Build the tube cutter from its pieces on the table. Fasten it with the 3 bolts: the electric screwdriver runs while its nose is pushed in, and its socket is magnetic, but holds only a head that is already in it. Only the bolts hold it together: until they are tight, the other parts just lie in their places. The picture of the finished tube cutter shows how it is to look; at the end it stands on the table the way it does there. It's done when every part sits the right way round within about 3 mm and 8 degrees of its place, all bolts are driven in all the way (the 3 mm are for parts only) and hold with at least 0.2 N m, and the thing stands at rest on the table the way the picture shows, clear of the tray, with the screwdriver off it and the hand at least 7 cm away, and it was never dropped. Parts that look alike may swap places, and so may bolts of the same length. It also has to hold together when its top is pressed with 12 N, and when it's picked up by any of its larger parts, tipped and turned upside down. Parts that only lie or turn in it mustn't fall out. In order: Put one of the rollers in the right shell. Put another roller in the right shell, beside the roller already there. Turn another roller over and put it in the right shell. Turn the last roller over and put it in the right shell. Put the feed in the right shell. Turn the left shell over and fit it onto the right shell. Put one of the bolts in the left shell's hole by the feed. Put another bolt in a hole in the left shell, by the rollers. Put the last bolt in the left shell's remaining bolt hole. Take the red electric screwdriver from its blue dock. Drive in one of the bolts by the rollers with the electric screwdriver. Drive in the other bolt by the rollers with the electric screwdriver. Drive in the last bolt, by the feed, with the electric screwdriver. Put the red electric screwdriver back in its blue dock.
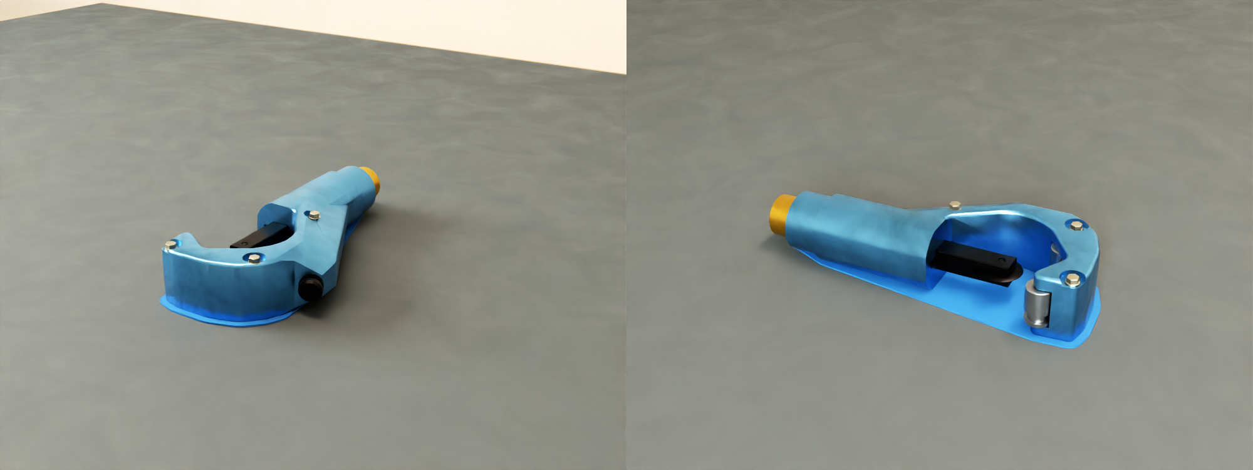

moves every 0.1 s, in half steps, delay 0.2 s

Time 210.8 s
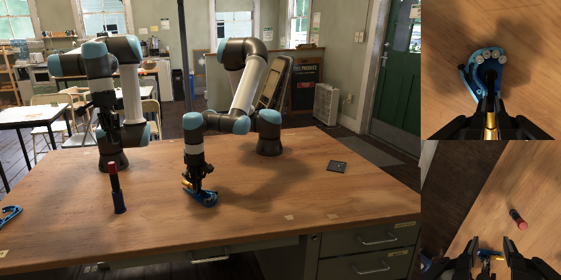C522 R414586471507599488436514576043 L480654508500600500427500431011

R487504493507502504500
R495502497503502503500
hold
hold
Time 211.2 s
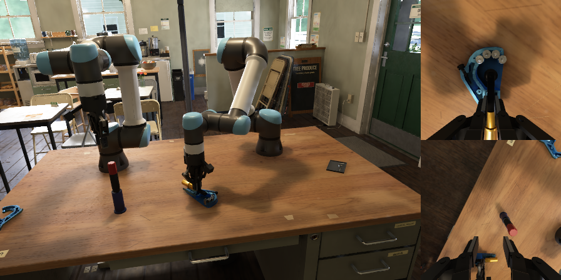C522 R407587469501600498439502579043 L480654508500600499427500431011

hold
hold
hold
R500500500
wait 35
L498500499
L498502501
L498502501500498500500
L498502499
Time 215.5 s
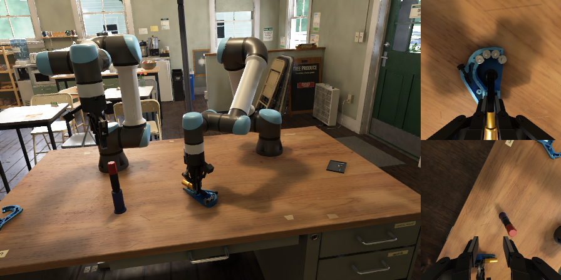C522 R407587468500600499439501579043 L480654508500600500427500431011

L500504500
L500504500
L500502500
L499502502
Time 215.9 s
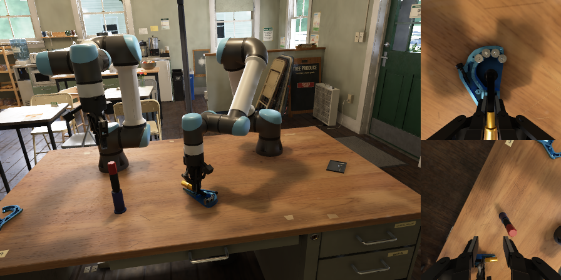C522 R407587468500600499439501579043 L479655508501600499428500431011

L501502502
L502504501
L502504499
L501504498
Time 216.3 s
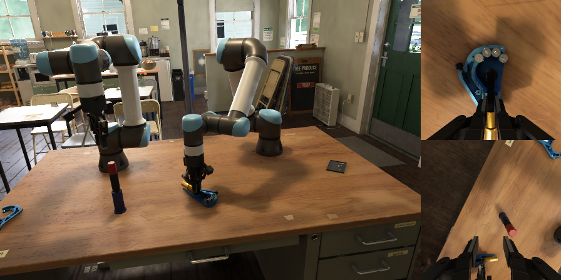C522 R407587468500600499439501579043 L479656508500600499428500431011

L501504498
L499504498
L498502499
L498502501
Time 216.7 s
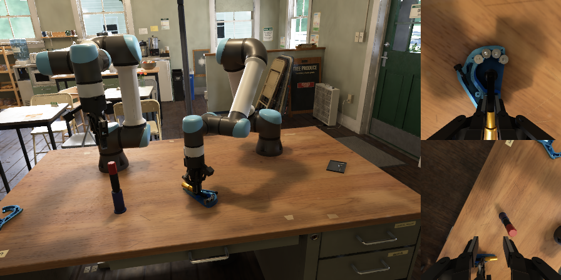C522 R407587468500600499439501579043 L480657508500600500428500431011

L498504501
L498504501
L499504502
L499504502
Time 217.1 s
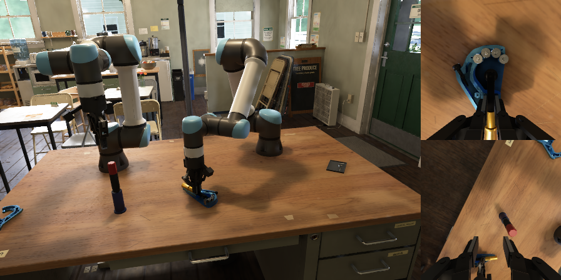C522 R407587468500600499439501579043 L479658508501600499428500431011

L501504502
L501506502
L502506501
L500506500
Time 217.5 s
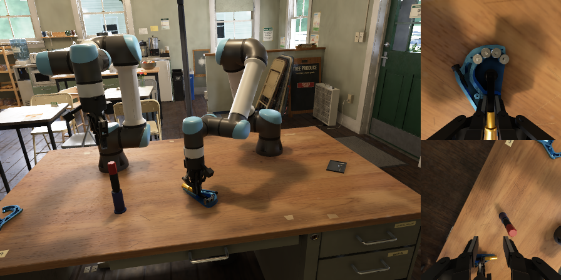C522 R407587468500600499439501579043 L480659508500600499428500431011

hold
hold
L498506499
hold
L498504499
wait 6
L500504500500500500514
L500504500500500500510
hold
hold
hold
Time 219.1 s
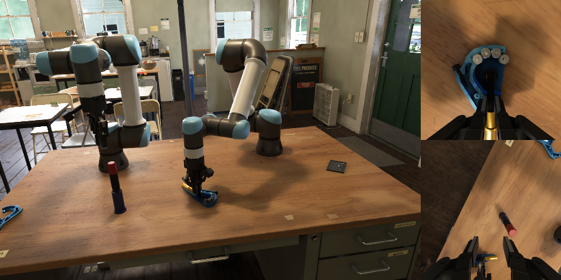C522 R407587468500600499439501579043 L480659508501600499428500431011

hold
hold
hold
hold
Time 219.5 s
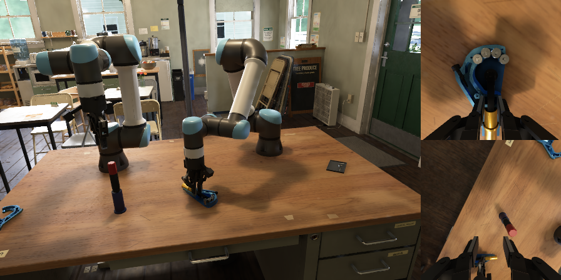C522 R407587468500600499439501579043 L479659508501600499428500431021

L499502502
L499496502
L499484502
L501472498
L500462500
L500462500
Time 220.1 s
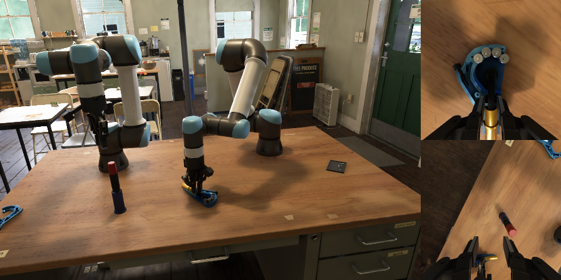C522 R407587468500600499439501579043 L479657508501600499428500431021

L500472500
L500486500
L500494500
hold
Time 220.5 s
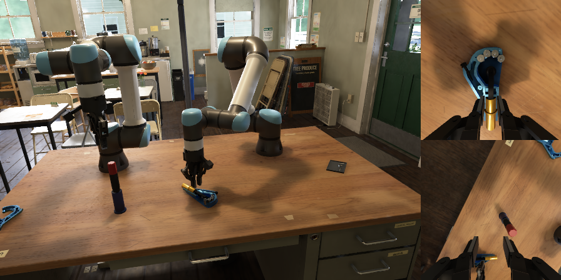C522 R407587468500600499439501579043 L479650508500600499428500431021

hold
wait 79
R498500499 L500498500
R494500500500498500500 L500496500
R482502499500492500510 L502490501
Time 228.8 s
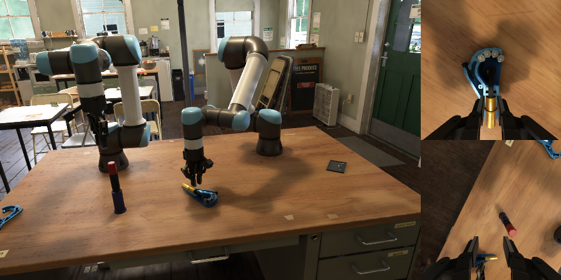C522 R407587468500600499439501579043 L479649508501600500428500431021

R461506498500486500500 L506480500
R443510497500482500500 L513470499500498500500
R428514498500478500500 L527460499500496500500
R420518498500474500500 L544452499500494500500
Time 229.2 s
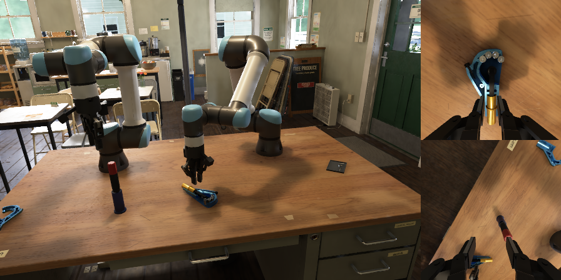C522 R401588468500600499433501574053 L480646508501600499428500431021

R416524497500474500500 L561448497502492501500
R416530497499474502500 L571448498502490501500
R418532497499474502500 L575454499501488498500
R418534497499474502500 L577456498501488498500
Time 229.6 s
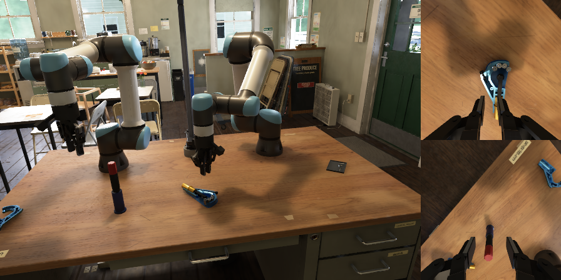C522 R383593467501600500420501560053 L492635507500600500432499427021

R419536495499474502500 L579458498501490498500
R419540495499474502500 L583458499501488498500
R416544497499474502500 L587458498501488498500
R418546497499474502500 L589462499501488498500
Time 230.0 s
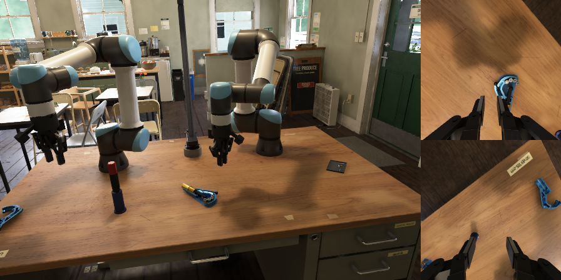C522 R364601466501600499409501542053 L509625507500600499438499421021

R418546497499474502500 L592464497501488498500
R420544498499474502500 L589470499502488499500
R420546498499476502500 L590476497502486499500
R422548496499476502500 L590480497501486498500
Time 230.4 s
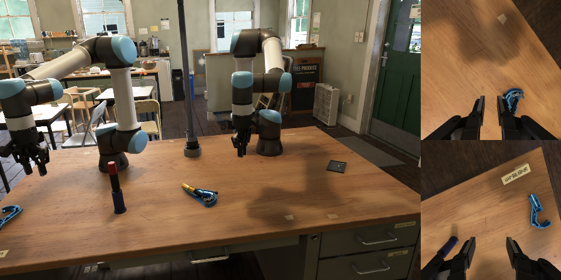C522 R346611465501600500403501523053 L529617507500600499446499416021

R427550495499476502500 L590482497501488498500
R428550498498476501500 L590484497501488498500
R426552497498476501500 L590488497501488498500
R424554497499478502500 L582494497501488498500
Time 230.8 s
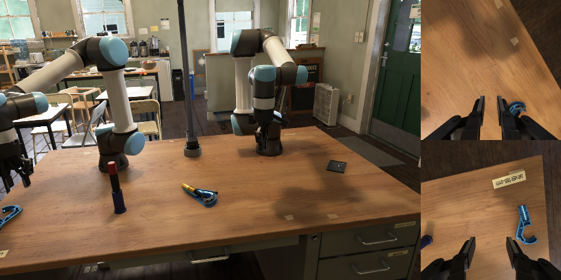C522 R329621464500600499400500504053 L549612507499600499455499411021

R423558494499478502500 L571500498501490498500
R427558495499478502500 L554502498501492498500
R433562497499478502500 L533502498
R440562499499480502500 L516502500501498498500
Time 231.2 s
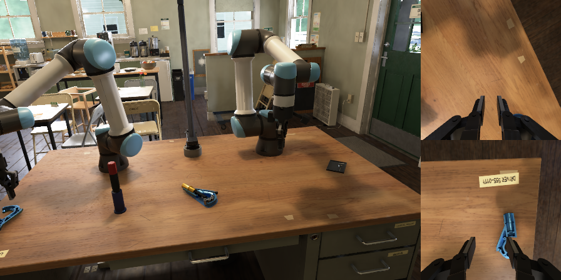C522 R312633463500600499401500486053 L565611507500600499462499407021

R455558498499486502500 L506502500
R469550498499490502500
R484540498 L500500500500500500500
R494528498
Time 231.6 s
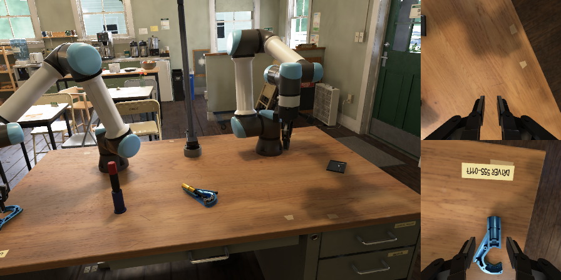C522 R300647463500600500404500473053 L569612507500600499464499407021

R499516498
R501506498
R500502500
hold
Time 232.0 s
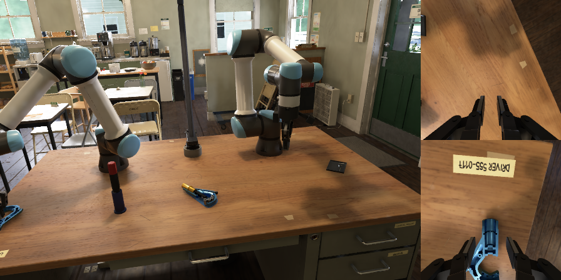C522 R298652463500600499404500472053 L569612507500600499464499407021

R500500500
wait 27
R500504500
R500508500
R502518501501500498500
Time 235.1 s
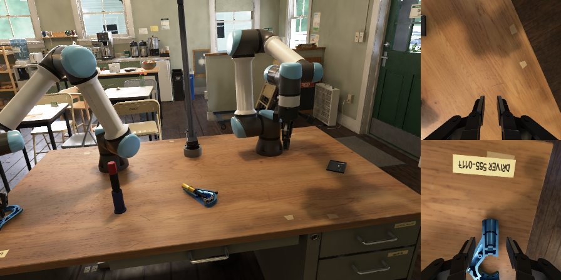C522 R298652463499600499404499472053 L569612507500600499464499407021

R502526499
R502530501
R502528501
R502524501501500498500
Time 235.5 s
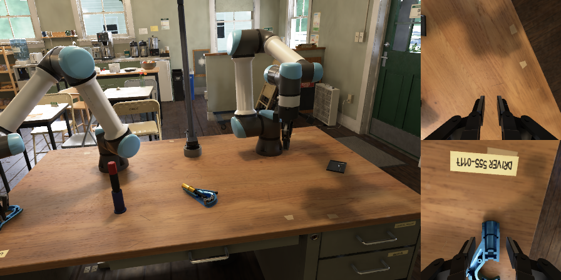C522 R299656462500600500404500472053 L569612507500600499464499407021

R500516500
R500508500
hold
hold
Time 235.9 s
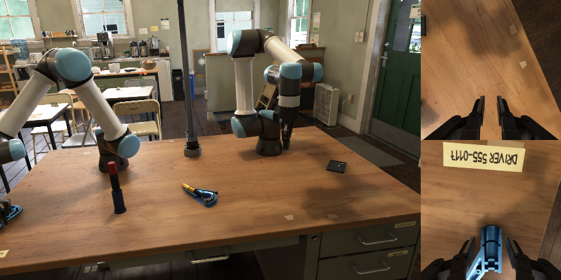C522 R299661462501600500404501472053 L569612507500600499464499407021

R500500500500500500460
R500502500500500500460
R500502500500500500460
R502502501500500500490
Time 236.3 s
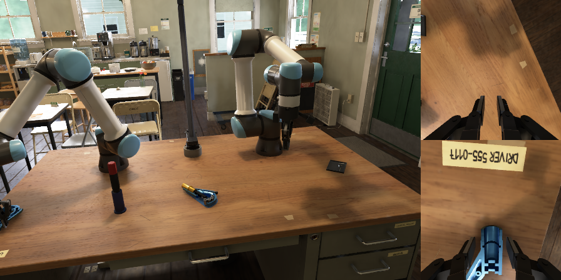C522 R299661463501600500404501472051 L569612507500600499464499407021

R500502500500500500490
R500502500500500500490
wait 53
R500500500 L498500499
R500498500 L494496500498500499500
R500490500 L485490500494502500525
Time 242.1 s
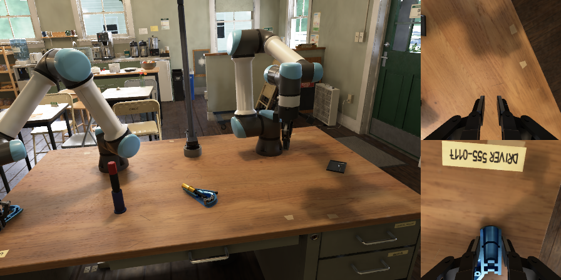C522 R299661462501600500404501472035 L569612507500600499464499407021

R502478501 L467478500487504503500
R506464502504502501500 L451468499481504503500
R517452505508504502500 L434456499474504504500
R533446509514506504500 L425454501472506505500
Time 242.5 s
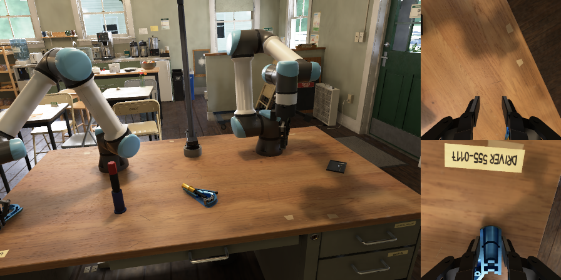C522 R299659463501600499404501472035 L565609507499600494462495408048

R549440511519510505500 L419452501469508506500
R562438514525514507500 L415454500467508506500
R568440518527516507500 L417458501467508506500
R572438519529516508500 L413458500465508507500
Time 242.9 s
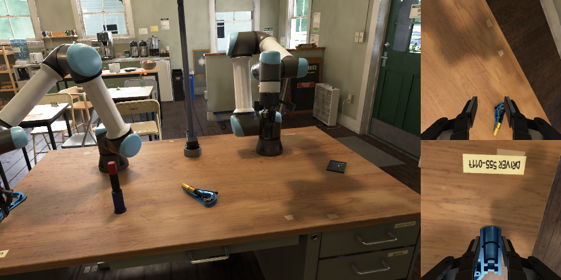C522 R306648464498600508403500477035 L549599506496596474459474413046

R575440520531518506500 L413462500467508508500
R576442518531518506500 L413464500467508508500
R576444518531516506500 L413464500465508507500
R576444518531518506500 L411464499463508507500
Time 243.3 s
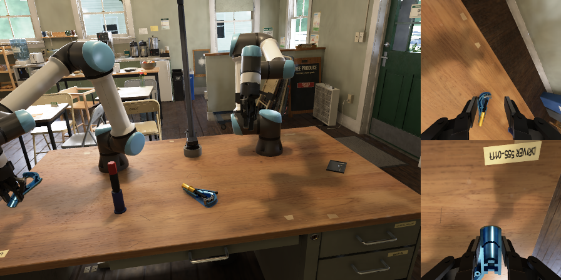C522 R322635469495596528401498490035 L530590506490587452455453424046

R580444519533518507500 L407468500463508507500
R582444519533518507500 L402470501463510507500
R580448519533520507500 L404472502463510507500
R582450519533520507500 L409472501463508507500
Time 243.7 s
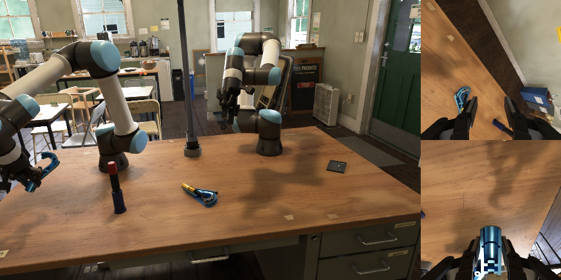C522 R339622473494587549400492502035 L510582507484571431454433442046

R586450519534520505500 L407474500463508507500
R584450518534520505500 L405478500463510507500
R584450520535520507500 L403480499463510507500
R585452522535520507500 L403484499461510506500
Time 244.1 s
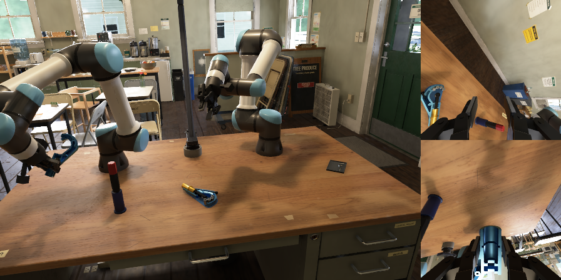C522 R357611478498574567402484514035 L490575507477549416454419465046

R586454520533520507500 L403488499461508506500
R586456519533522507500 L403492499461508506500
R584458520535522507500 L410494497463508507500
R584460520536520505500 L422498492469508506500
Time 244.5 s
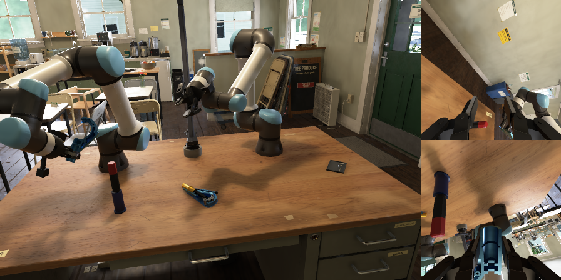C522 R375600482504556583406474523035 L468571508469524408456411491046

R586462519534520505500 L439502480478506505500
R586464519533520507500 L458504470485504502500
R584466518533520507500 L473504468491502502500
R585468516533522507500 L485504471
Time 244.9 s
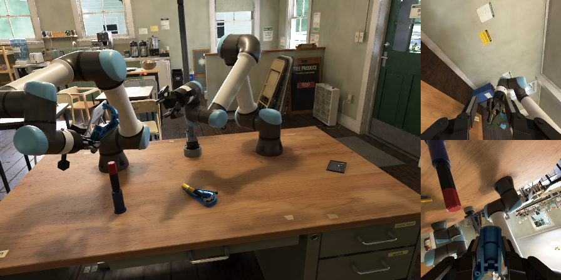C522 R394591487514536592412462529035 L452570506464504407459409512046

R583472516533522507500 L492502481
R580476517531520506500 L497502489
R571480514528518505500
R556486508522514504500
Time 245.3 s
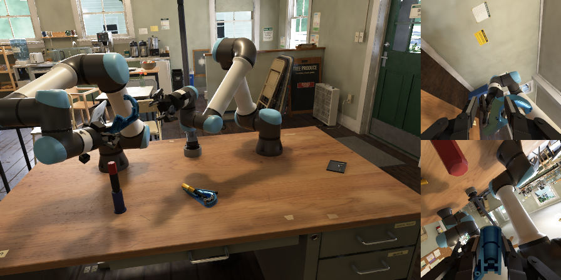C522 R412584491527515595420449530035 L448571500464500407460410516046

R536492505514510504500 L500500500
R518496503506506502500
R506498500
hold
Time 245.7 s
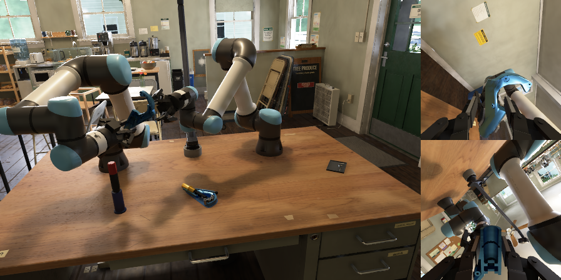C522 R424581494535501594425441529035 L447571500464500407460410516046

hold
R500500500
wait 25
L499500498
L498500493
L492502483498500499500
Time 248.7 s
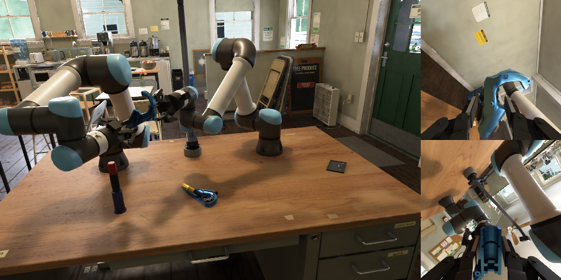C522 R425581494537501593425441530035 L447571500464500407460410516046

L489502472499500498500
L487502470
L488500474498500499500
L492502481
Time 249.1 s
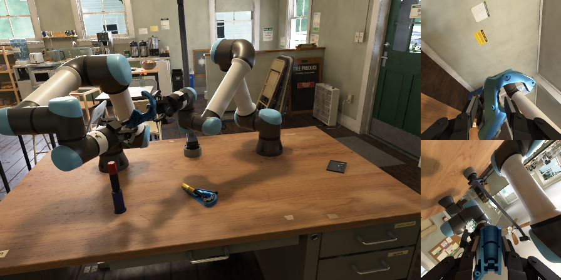C522 R425581494537501593425441530035 L446571496464500407459410516046

L496500491
L499498496
hold
hold
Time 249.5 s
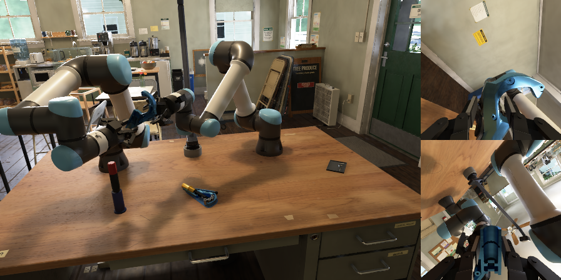C522 R425581494537501593425441530035 L444571492464499407459410517046

L500500500500500500460
L500500500500498500460
L500500500500498500460
R500500500501500498500 L500500500500500500473
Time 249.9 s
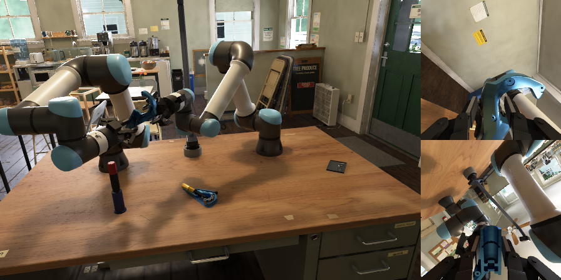C522 R425581494537501593425441530035 L444571491464499407459410517038

hold
hold
hold
hold
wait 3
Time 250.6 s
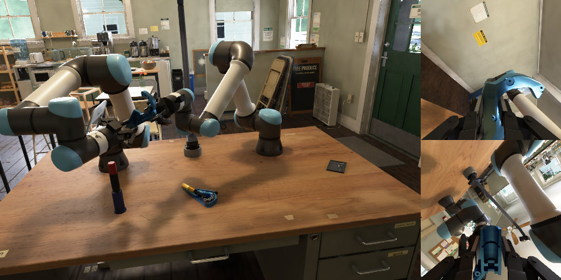C522 R425581494537501593425441530035 L444571491464499407459411517027

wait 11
R500500500500500500519
hold
hold
hold
hold
R499500498
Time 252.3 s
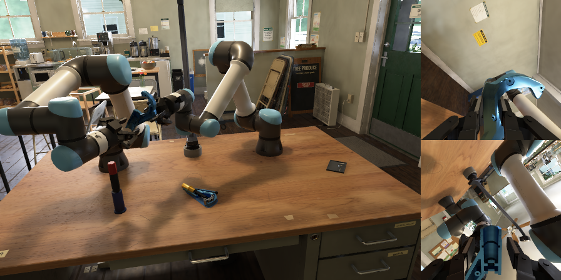C522 R425581494537501593425441530054 L444571491464499407459410517027

R498500493
R494500484
R489500472
R484500465498500499500 L502502501502500499500
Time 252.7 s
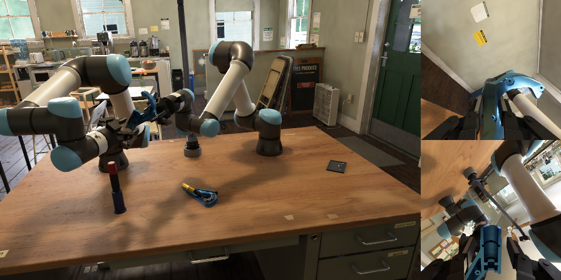C522 R425581493537501593425441530054 L444571491464499407459410517027

R481500462496500501500 L504504501504500499500
R480498466488500505500 L510510501513498499500
R478498474481500509500 L520516503521494497500
R478496482475500510500 L528524505528492497500
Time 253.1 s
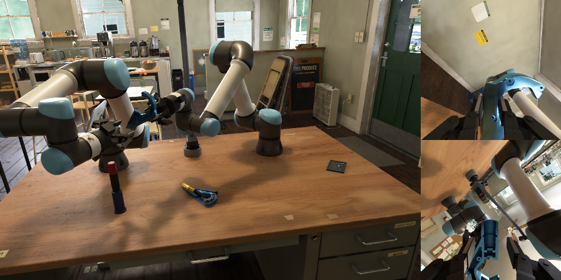C522 R421581486537503593425441531054 L444572492464501407458410515027

R476498488470500511500 L531532506532492496500
R478498490467500514500 L534538505536492495500
R478498490467500514500 L534542505538490496500
R476500488467500514500 L534546505539490494500
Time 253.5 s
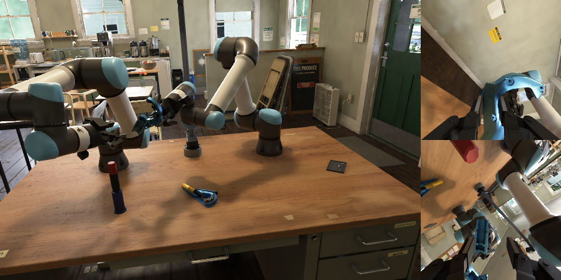C522 R416581481536522591430443542054 L450577492469519407456410496027

R474502487467500514500 L534548505539490494500
R476502488467500514500 L533548507536490495500
R478504488466500512500 L535550509536492495500
R478504488465500514500 L537554508538492496500
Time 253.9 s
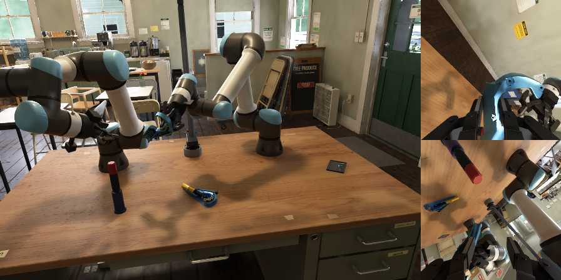C522 R411580478532547582436448556054 L457587493477546414455417468027

R476504488465500514500 L535556507538490496500
R474504487465500514500 L535556509536490495500
R474504489465498514500 L535558507536492495500
R476504488465498514500 L533558507536492495500
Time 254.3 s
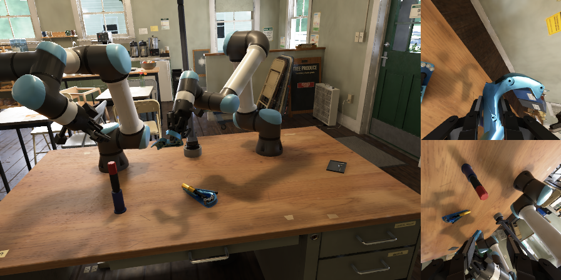C522 R406581475527569567440457568054 L465599494484568429455431443027

R476506488465500516500 L533560507538490496500
R476508488467500514500 L533562507536490495500
R474508487467500514500 L533566509536492495500
R475508485465500516500 L535570509536490495500
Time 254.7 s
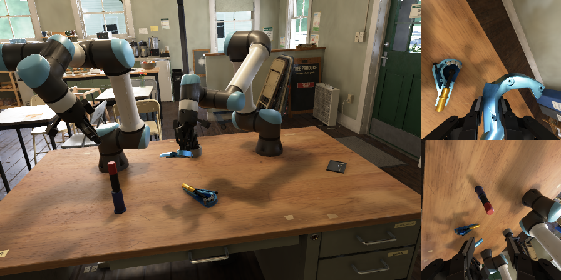C522 R401582472519586548444470577054 L472613496491586450458451424027

R477508486465500516500 L533570509536490495500
R476510488465500514500 L531570506536492497500
R476512488465500514500 L534576505536492497500
R478510488470500513500 L528572503530492497500
